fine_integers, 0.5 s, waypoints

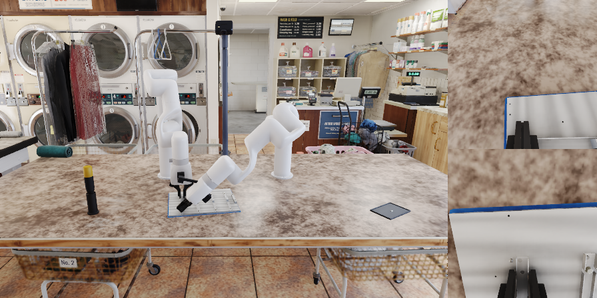R 376 -209 34, 0 0 -100, -11 99 0, 11. L 529 -184 39, 8 -73 -68, -100 -9 -2, 0. Camera 1715 -6 627, -96 0 -27, 0 100 0
37564,-20865,3415,-1791,31363,0,1139,52884,-18424,3859,18290,-16795,8082,0

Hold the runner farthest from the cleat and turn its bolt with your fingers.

37500,-20654,3416,-1782,31367,-7,14,52519,-17828,1487,18605,-16796,7745,0
